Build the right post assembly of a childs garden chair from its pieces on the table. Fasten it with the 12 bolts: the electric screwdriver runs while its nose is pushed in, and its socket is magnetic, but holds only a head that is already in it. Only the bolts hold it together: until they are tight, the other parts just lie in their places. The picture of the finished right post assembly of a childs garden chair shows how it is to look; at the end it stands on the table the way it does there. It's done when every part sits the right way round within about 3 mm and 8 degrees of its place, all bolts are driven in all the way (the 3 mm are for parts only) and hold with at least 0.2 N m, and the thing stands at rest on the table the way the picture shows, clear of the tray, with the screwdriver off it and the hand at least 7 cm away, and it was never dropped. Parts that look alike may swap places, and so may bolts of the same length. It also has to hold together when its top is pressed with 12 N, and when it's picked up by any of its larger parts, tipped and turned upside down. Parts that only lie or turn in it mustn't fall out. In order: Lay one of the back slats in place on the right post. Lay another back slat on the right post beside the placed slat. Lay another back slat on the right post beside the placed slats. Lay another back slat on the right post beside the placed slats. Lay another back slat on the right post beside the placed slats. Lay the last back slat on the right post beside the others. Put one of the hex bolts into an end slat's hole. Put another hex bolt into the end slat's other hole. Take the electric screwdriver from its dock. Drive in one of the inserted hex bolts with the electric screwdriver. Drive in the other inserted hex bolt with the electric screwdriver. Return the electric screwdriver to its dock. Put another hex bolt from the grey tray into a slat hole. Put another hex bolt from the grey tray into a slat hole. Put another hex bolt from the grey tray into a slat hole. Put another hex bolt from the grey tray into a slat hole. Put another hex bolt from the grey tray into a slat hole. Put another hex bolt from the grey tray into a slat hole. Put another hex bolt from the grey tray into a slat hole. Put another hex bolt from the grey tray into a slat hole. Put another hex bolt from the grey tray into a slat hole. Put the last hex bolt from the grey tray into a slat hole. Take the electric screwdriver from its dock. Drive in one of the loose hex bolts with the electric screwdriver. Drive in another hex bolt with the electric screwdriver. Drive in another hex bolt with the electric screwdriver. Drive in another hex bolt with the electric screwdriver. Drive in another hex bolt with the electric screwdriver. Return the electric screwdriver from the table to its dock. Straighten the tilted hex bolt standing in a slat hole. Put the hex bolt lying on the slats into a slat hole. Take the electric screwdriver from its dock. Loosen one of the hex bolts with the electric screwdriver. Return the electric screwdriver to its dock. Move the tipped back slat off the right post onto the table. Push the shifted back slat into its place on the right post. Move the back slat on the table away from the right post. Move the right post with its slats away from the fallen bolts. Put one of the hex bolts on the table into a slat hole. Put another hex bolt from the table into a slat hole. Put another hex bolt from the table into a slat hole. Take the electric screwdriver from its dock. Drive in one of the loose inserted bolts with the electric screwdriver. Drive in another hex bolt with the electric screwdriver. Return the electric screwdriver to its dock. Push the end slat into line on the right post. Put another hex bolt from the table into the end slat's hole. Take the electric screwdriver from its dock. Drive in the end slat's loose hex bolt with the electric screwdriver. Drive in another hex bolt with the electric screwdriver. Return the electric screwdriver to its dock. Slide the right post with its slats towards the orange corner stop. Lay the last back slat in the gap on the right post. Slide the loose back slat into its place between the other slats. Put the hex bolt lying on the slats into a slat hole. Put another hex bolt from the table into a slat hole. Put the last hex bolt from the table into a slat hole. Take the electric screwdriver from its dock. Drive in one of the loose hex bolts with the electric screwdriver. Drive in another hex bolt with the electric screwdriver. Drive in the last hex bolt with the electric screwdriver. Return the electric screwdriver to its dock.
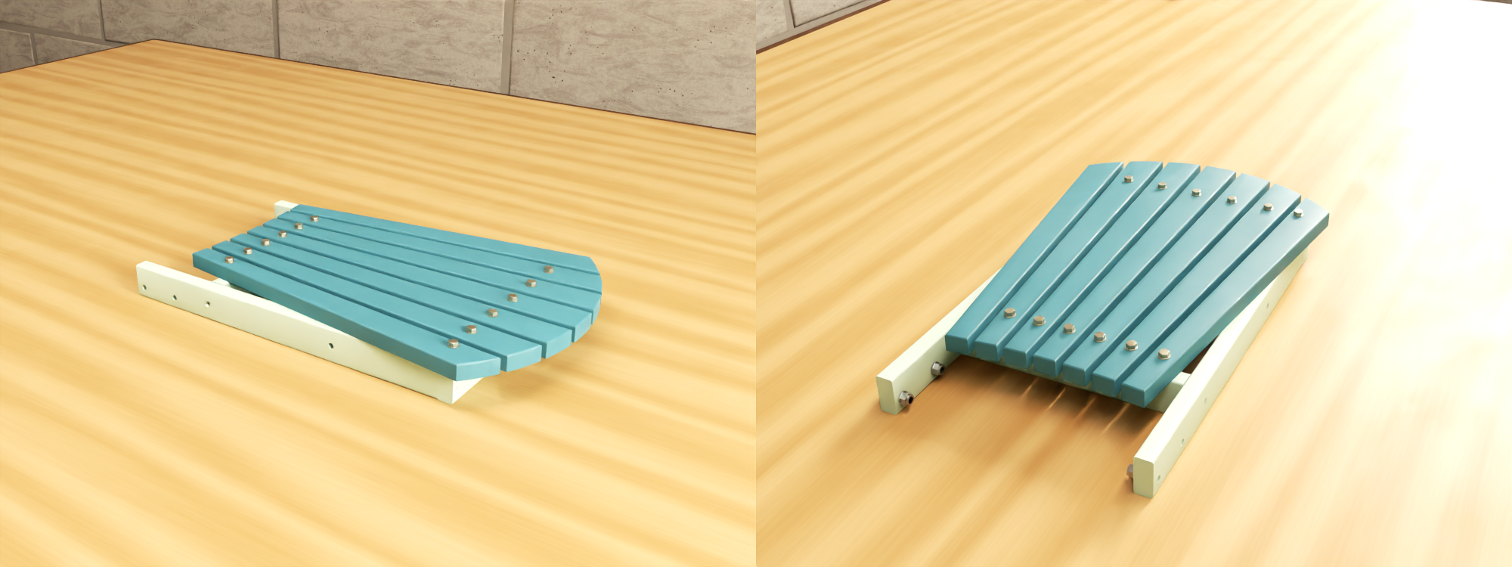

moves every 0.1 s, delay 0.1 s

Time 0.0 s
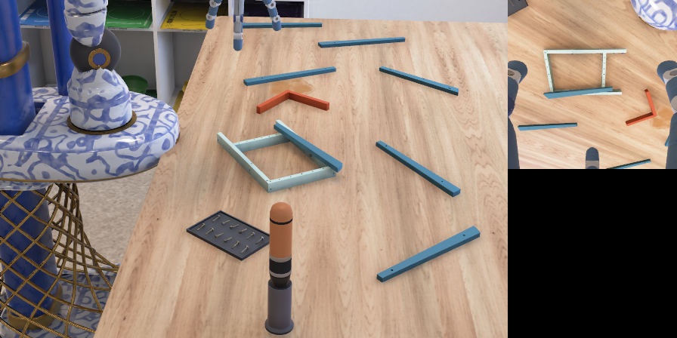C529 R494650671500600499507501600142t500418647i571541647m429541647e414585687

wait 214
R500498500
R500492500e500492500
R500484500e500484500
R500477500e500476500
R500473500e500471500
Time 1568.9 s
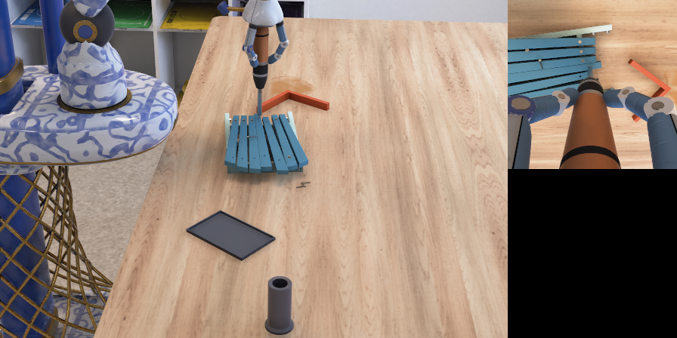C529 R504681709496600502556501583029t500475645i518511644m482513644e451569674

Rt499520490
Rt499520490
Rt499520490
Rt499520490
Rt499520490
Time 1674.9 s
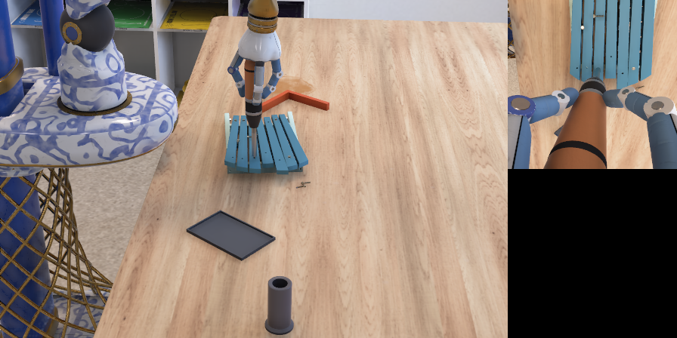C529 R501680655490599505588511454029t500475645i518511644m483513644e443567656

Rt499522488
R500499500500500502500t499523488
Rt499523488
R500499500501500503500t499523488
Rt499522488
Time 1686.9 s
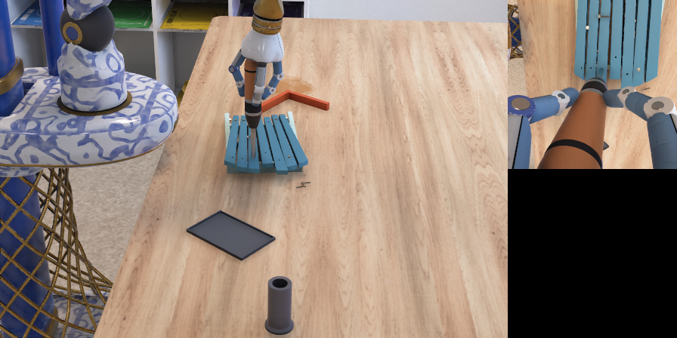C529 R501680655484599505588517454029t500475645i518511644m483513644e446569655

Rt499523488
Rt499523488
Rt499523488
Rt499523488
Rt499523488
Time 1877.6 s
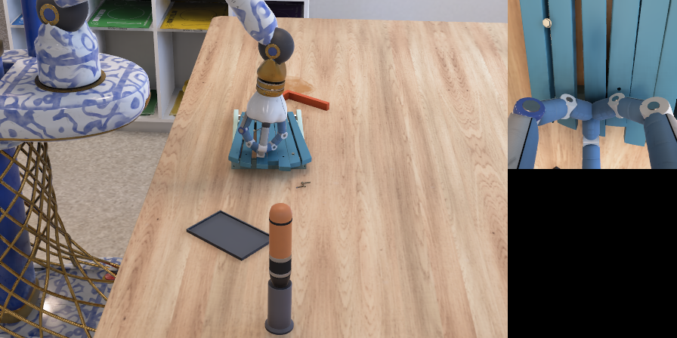C529 R504717660489599501586510450000t500494632i506503631m493503632e458595675

R497499501499500484500
R496499500499500485500m504499497
R497498500500500491500t500503498m505498497
R499498500500500499500i495498497
R502499500500500506500t500504498m506498497
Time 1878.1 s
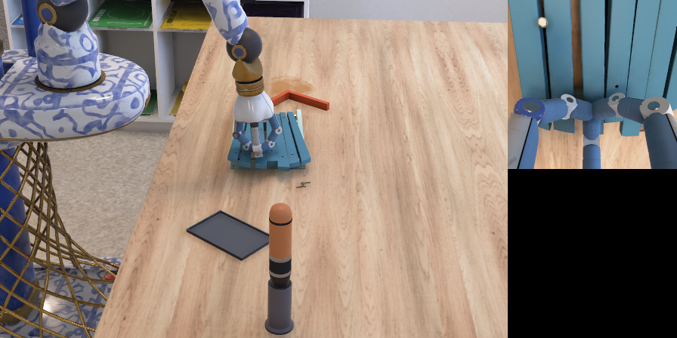C529 R504717660513599500586489450000t500494632i506503631m493503632e450588672

R502499500501500511500t500505497i494498496m506497496
R503499500501500514500i493497495m507497495
R503499500501500515500t500506496i492496494m508496494
R503499500501500514500t500506495m509496493
R502500500500500510500t500507495i491495493m510495492
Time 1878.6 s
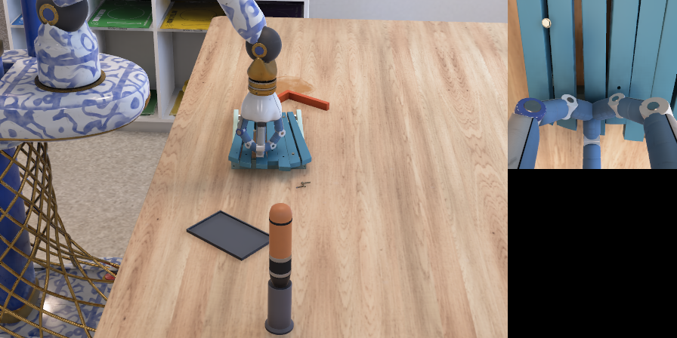C529 R504717660494600501586505450000t500494632i506503632m493503632e456593675

R500499500500500503500t500507494
R499499501500500495500i490494492m510494491
R498499501499500489500t500508493m511494490
R497499501499500485500t500509493i489493491m512493490
R496499501499500484500
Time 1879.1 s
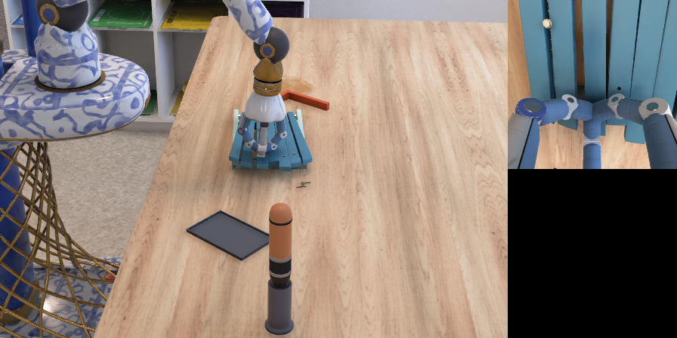C529 R504717660494600501586506450000t500495632i505503631m494503632e457593675

R496498500499500485500t500506495i494495495m508496494
R497498499499500490500t500504498i496497497m505498497
R499499499500500498500t500505497i495497496
R501499500501500506500i494497496m506497496
R503499500501500512500
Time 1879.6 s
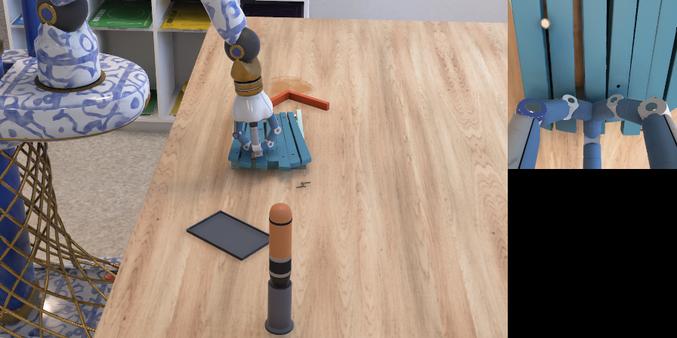C529 R504717660513599500586489450000t500495632i505503631m495503631e450588673

R502499500501500511500t500503498i497498498m503498498
R502499500500500506500
R500499500
hold
Rm504498497
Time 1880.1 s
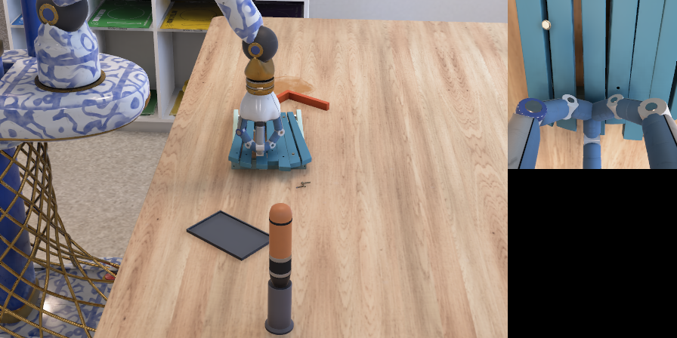C529 R504717660500600501586500450000t500495633i505503632m495502632e454591675

hold
hold
hold
hold
Re504500510
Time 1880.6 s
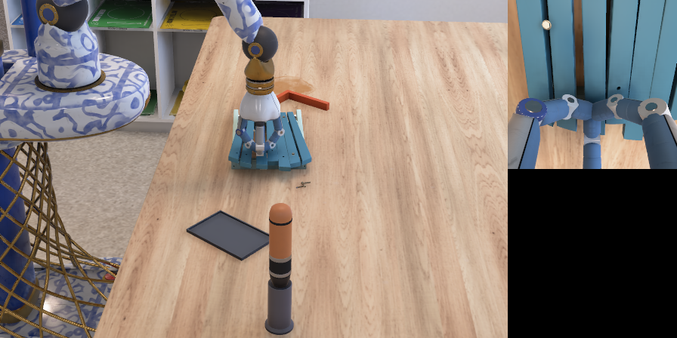C529 R504717660500600501586500450000t500495633i505503632m495503632e454591675

hold
hold
R500499499
hold
hold
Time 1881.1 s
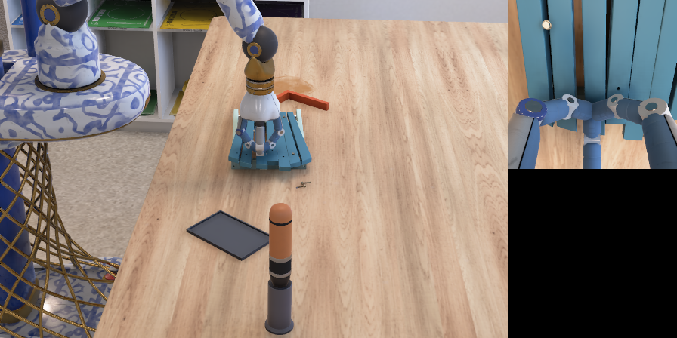C529 R504717660500600501586500450000t500495633i505503632m495503632e455591677

Rt500504497
hold
hold
hold
hold
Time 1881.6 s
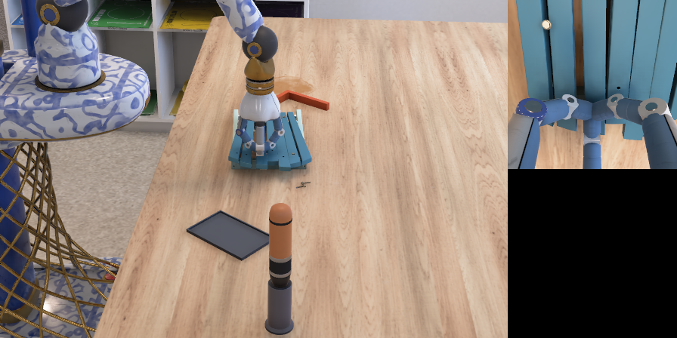C529 R504717660500600501586500450000t500495633i505503632m495503632e455591677

hold
hold
hold
hold
hold
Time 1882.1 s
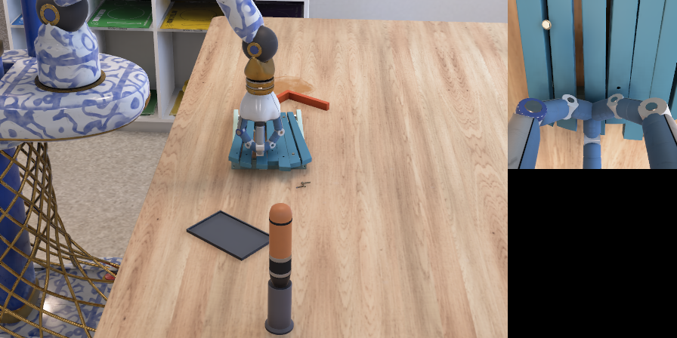C529 R504717660500600501586500450000t500495633i505503632m495503632e455591677

hold
hold
hold
hold
hold
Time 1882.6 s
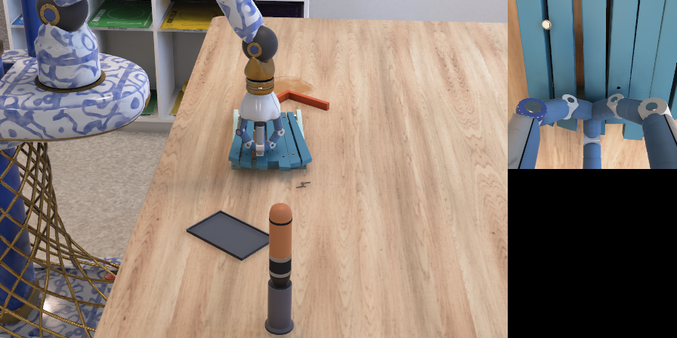C529 R504717660500600501586500450000t500495633i505503632m495503632e455591677

hold
hold
hold
hold
hold
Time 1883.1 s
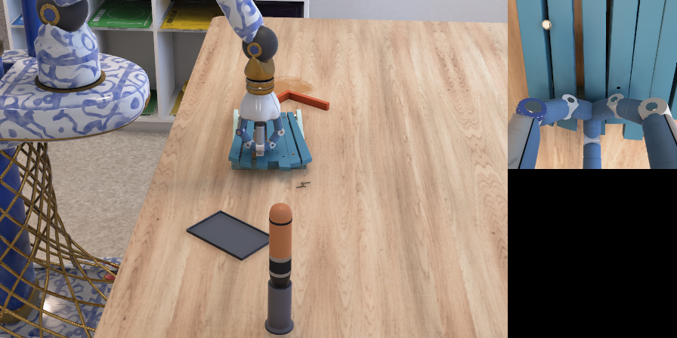C529 R504717660500600501586500450000t500495633i505502632m495503632e455591677

hold
hold
hold
hold
hold
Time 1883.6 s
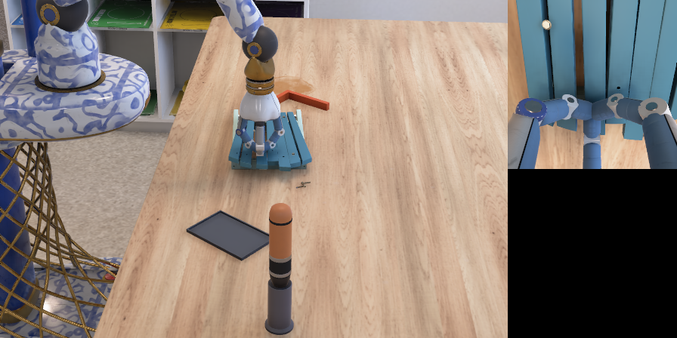C529 R504717660500600501586500450000t500495633i505502632m495503632e455591677

hold
hold
hold
hold
hold
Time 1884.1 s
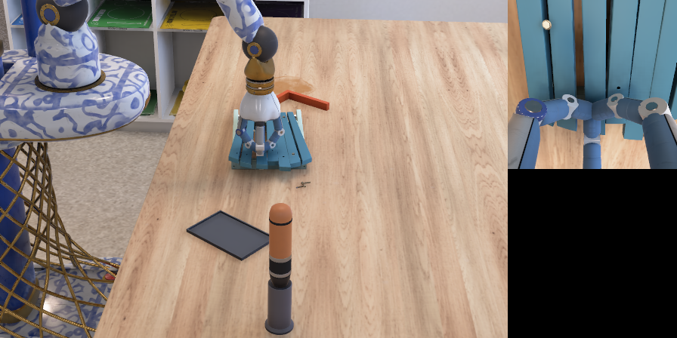C529 R504717660500600501586500450000t500495633i505502632m495503632e455591677

hold
hold
hold
hold
hold
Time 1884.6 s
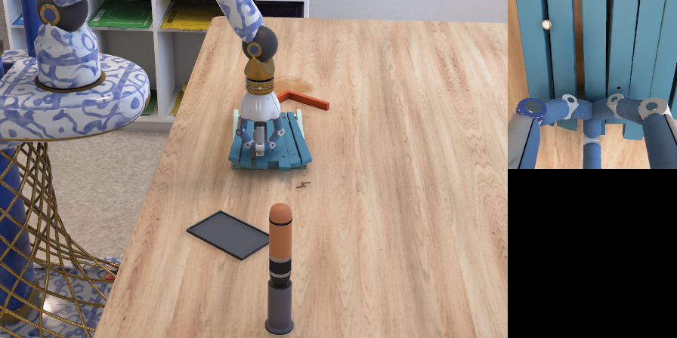C529 R504717660500600501586500450000t500495633i505502632m495503632e455591677

hold
hold
R500499500501500500500
R500499499507500500500
R500499497512500500500
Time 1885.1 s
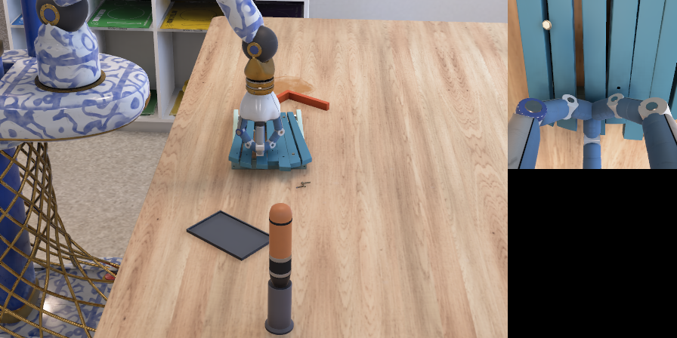C529 R504717660500600502587501450000t500495633i505503632m494503632e455591675

R500499497513500499500
R500499497509500499500
R499499499499500500500i495498497
R500499501490500501500
R500499503485500501500
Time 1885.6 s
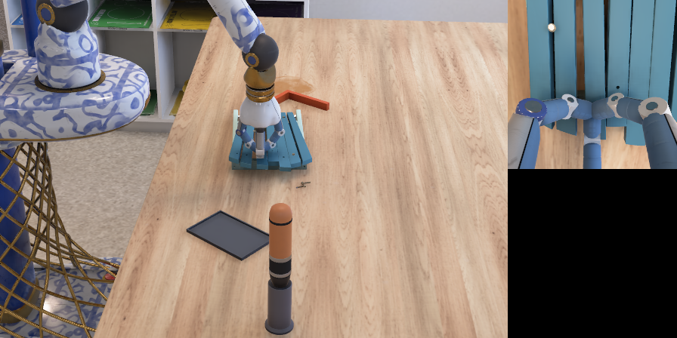C529 R504717660500599512586506450000t500494633i506502632m495503632e454592671

R500498504482500501500
R500498504482500501500t500505497m504497497
R500498504485500501500t500505496i494497496m505497496
R500499501494500501500t500506496m506496495
R500499500502500500500i493496495m507496495
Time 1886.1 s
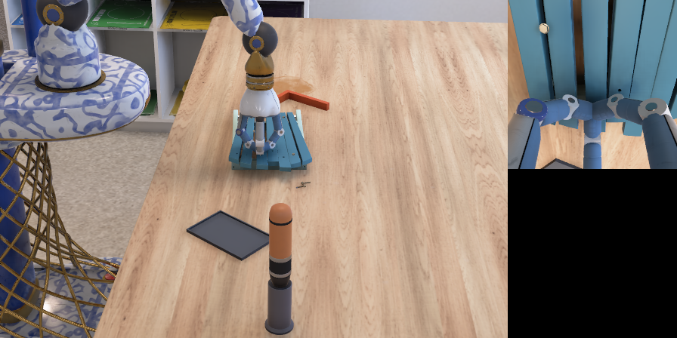C529 R504717661500599486587493450000t500495633i505503632m495503632e457590688

R500498498510500499500i494497495m506496495
R500498497514500499500i493496495m507496495
R500499496517500499500i492496494m507495494
R500499497517500499500t500507495m508495493
R500499497514500499500i491495493m509495493
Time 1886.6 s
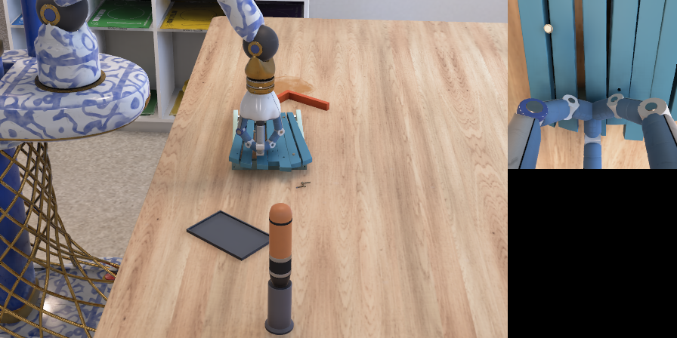C529 R504717660499600506586504450000t500495633i505503632m495503632e454592672

R500499497508500499500t500508494i490495492m509494492
R499499499499500500500i489494492m510494492
R499500502491500500500t500509494i489494492m510494492
R500499504485500501500i489493491m510493492
R500498504482500501500t500509493i488493490m511493491
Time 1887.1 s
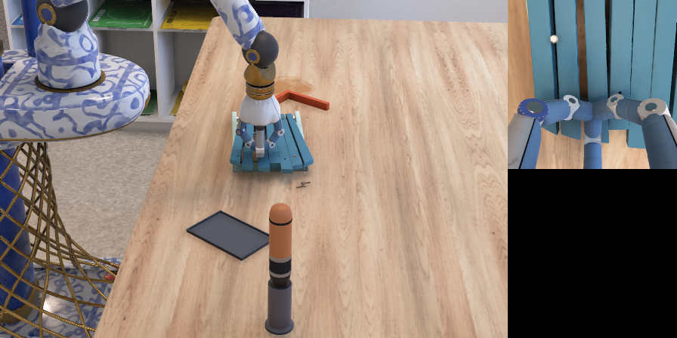C529 R504716660500600507586504450000t500496632i505503632m496503632e454591675

R501498504483500501500i489493491m510493491
R501498503485500501500
R500498501493500501500
R500498499502500500500
R500498497510501499500
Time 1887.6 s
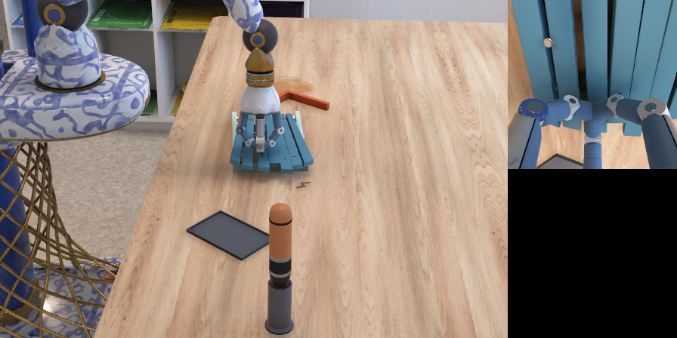C529 R504716661499599485587493450000t500496632i504503632m496503632e457590688

R500498497513500499500
R500498498510500500500
R500499499505500500500
R500499500
hold
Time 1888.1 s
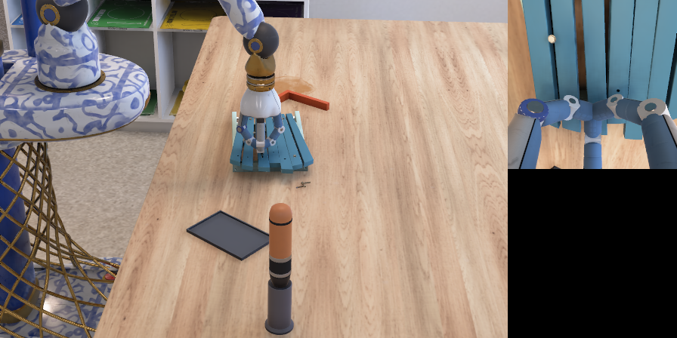C529 R504715660499600501586501449000t500496632i504503632m496503632e454590678

R499499500
hold
R500499500
hold
Re503500507
hold
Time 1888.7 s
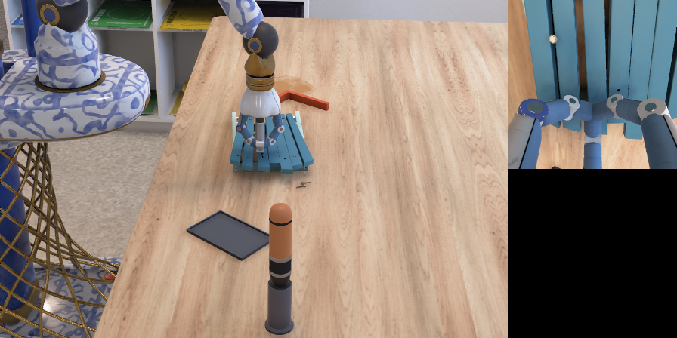C529 R504715660500600501586501449000t500496632i504503632m496503632e455590679

hold
R500500500500500502500
R502499500500500509500
R503499501501500513500
R502499500501500512500
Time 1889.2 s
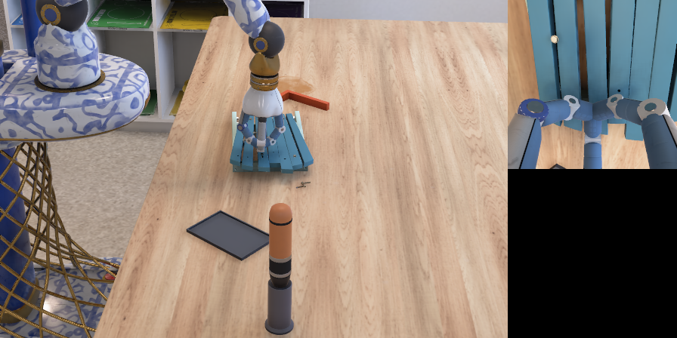C529 R504714660489599501586510450000t500496632i504503632m496503632e458593681

hold
R499498500499500496500
R498499500499500488500
R497498500499500483500
R496498500499500482500
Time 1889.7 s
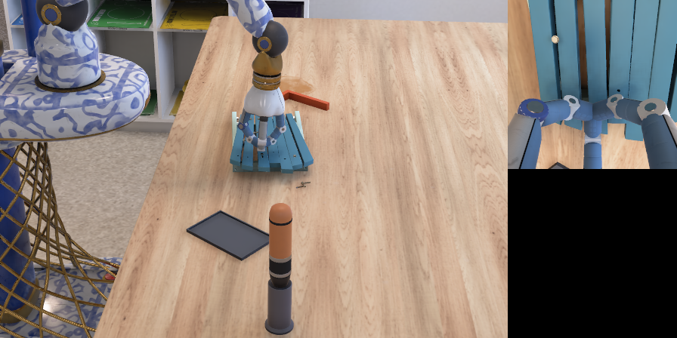C529 R504714660498600501586502449000t500496632i504503632m496503632e455590680

R496498500499500483500
R497498500499500488500
R500498500500500497500
R502498500501500505500
R502499500501500512500
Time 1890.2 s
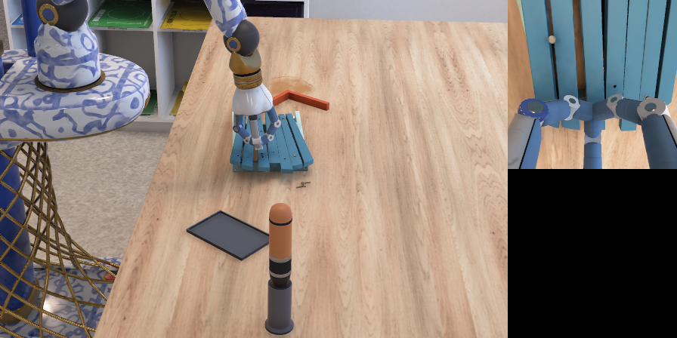C529 R504713660512599501586490449000t500496632i504503632m496503632e450586678

R503499500501500515500
R503499500501500517500
R503498499501500516500
R502498499500500512500
hold
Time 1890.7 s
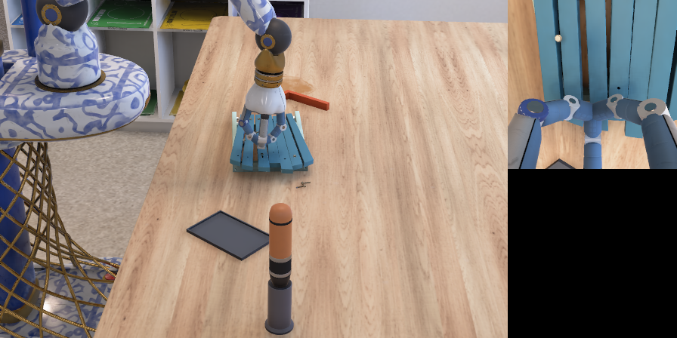C529 R504712660487599501586512449000t500496632i504503632m496503632e457592681

R499499500500500496500
R498498500500500488500
R496498501499500483500
R496498501499500482500
R497498500499500483500
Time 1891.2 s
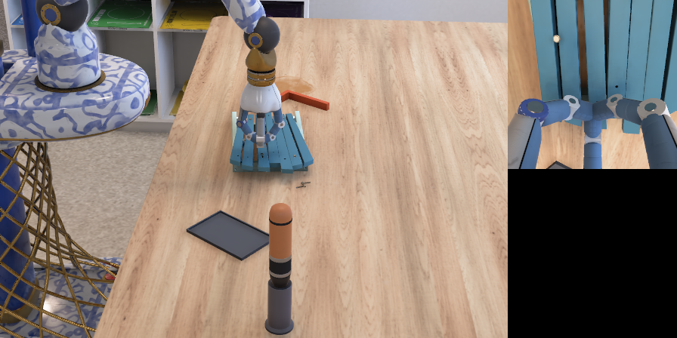C529 R504712660505600501586496450000t500496632i504503632m496503632e452587679

R498498499499500488500
R499498500500500497500
R501498501501500505500
R503499500501500512500
R503499499500500513500
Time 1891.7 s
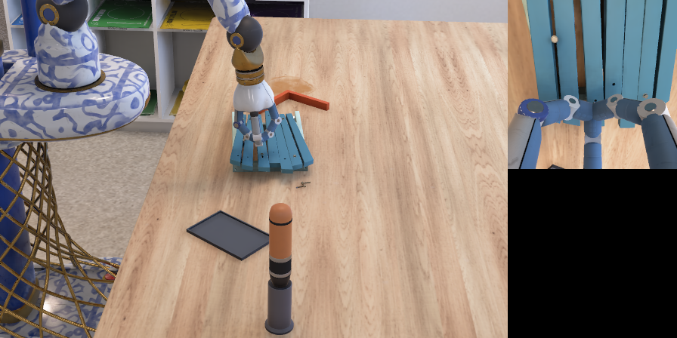C529 R504711660507600501586494450000t500496632i504503632m496503632e451586679

R501499500500500508500
R500498500500500503500
hold
R500499500
R500499500
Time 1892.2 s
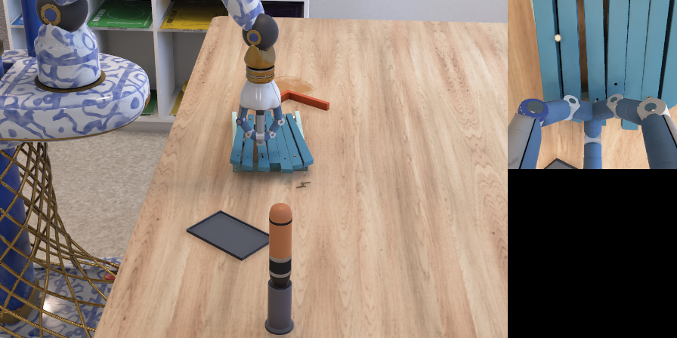C529 R504710660500600501586501450000t500496632i504503632m496503632e453587681

hold
hold
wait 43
R500500498
R499501494
R499502489
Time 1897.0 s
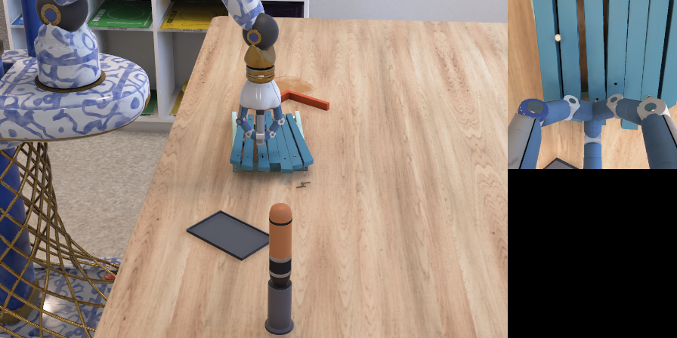C529 R504710660500600501586501450000t500496632i504503632m496503632e453588680

R499503487
R499503488
R499502489
R499501491
R500501495500501500500
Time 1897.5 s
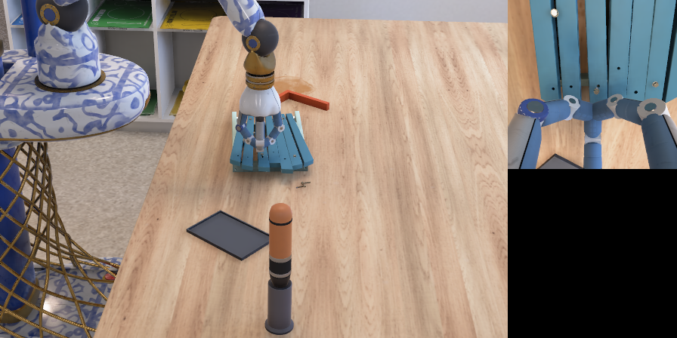C529 R504711654499600501586501450000t500496632i504503632m496503632e453589677

hold
R500500500
hold
hold
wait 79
R500500500500492500500t500507494i491495492m508495492
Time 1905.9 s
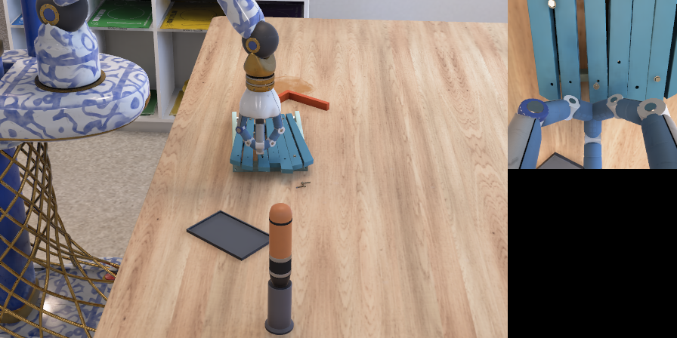C529 R504712653499600501586501449000t500496632i504503632m496503632e454589676

R501500501500477500500t500498498i499499497m501499497
R502499502500467500500t500489501i508504500m492504500
R502499503500463500500t500487502i511506501m489506501
R502499503500463500500
R502500503500463500500t500495499
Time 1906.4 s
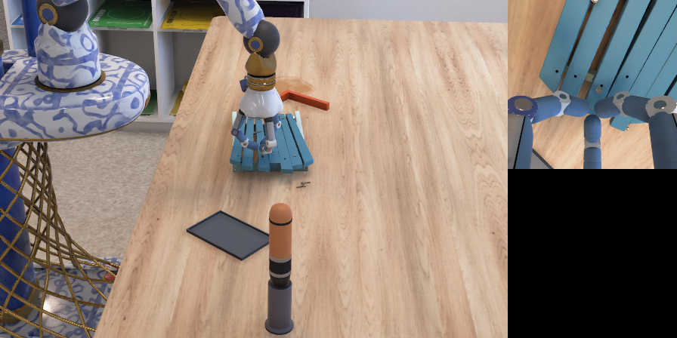C529 R505712654499600500600501501015t500484634i513507632m487508632e452590672

R502500503500463500500t500498499
R501500503500463500500
R501499503500464500500
R501499503500463500500
R502500503500463500500
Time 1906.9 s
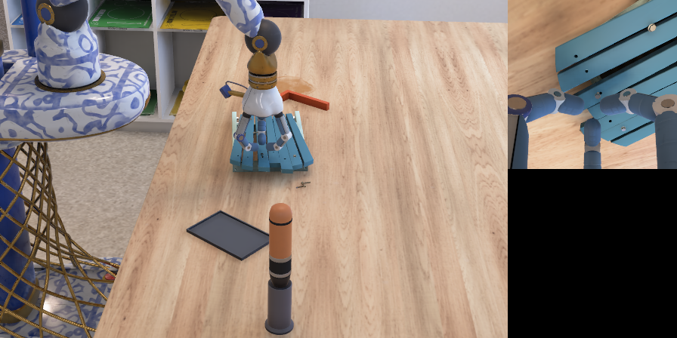C529 R505712656499600500582501557020t500482633i516509633m485509632e451590669

R501500502500463500500
R502500503500464500500
R502500503501464500500
R502500503501464500500
R501499502500463500500
